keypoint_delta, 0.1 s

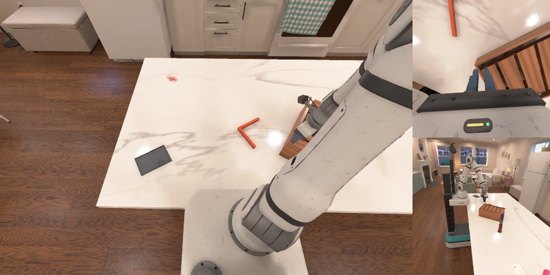R 363 603 379, -6 99 12, 82 -1 57, 12. Base. Head 0 58. Camera 759, 0 85 53, 100 0 0

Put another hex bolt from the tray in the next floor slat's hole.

R440504508513501478511501481 B500500500
